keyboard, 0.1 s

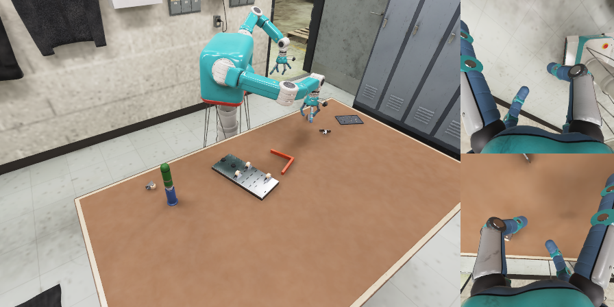R 466 815 1321, 0 100 -1, -99 0 12, 42, tips 0 -28 123, 96 0 108, 0 27 123, -95 0 110. L 385 803 1921, 2 100 0, 49 -1 -87, 42, tips 0 28 124, 96 0 108, 0 -28 123, -92 0 112. Base. Camera 895, 0 65 76, 100 0 0

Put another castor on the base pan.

R> d9 w14 q4
